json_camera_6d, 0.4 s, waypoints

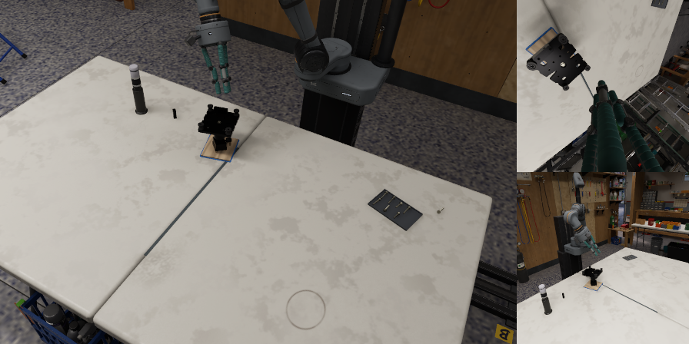R -107 -261 1409, 17 95 27, 98 -13 -15, 22. Base. Camera 1098, 4 -71 -71
{"arm": {"position": [-0.107, -0.261, 1.409], "rotation": [0.110, -0.295, 0.949, 0.979, -0.133, -0.155], "gripper": 0.022}, "base": [0.000, 0.000, 0.000]}

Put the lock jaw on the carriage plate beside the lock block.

{"arm": {"position": [-0.177, -0.260, 1.426], "rotation": [0.155, -0.047, 0.987, 0.976, 0.165, -0.145], "gripper": 0.022}, "base": [0.000, 0.000, 0.000]}
